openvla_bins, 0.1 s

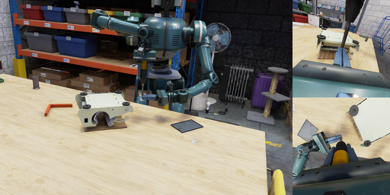R -14 -121 1250, -6 94 35, -100 -6 -2, 35. L -12 -1 1295, -100 1 -8, -8 -36 93, 2. Base. Camera 579, 6 -94 -35

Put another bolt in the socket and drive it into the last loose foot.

128 127 127 128 128 128 0 128 128 128 128 128 128 0 128 128 128
